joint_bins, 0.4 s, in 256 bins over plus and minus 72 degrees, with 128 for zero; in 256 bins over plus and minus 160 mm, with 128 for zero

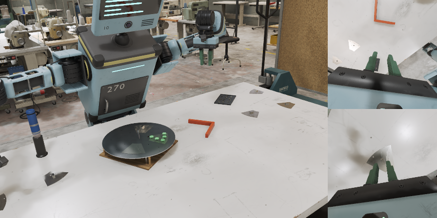R joints 123 82 -101 72 -87 81 110, 443 -663 42, 0 0 -100, 86 -51 0, 22. L joints 158 72 -91 126 -60 110 -1, 350 331 287, 1 1 -100, -87 -50 -1, 30. Torso joints 330. Base. Camera 1423 -567 645, -79 47 -39, 53 84 -6

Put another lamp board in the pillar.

123 126 127 126 130 122 127 52 128 128 128 128 128 128 128 69 128 128 128 128
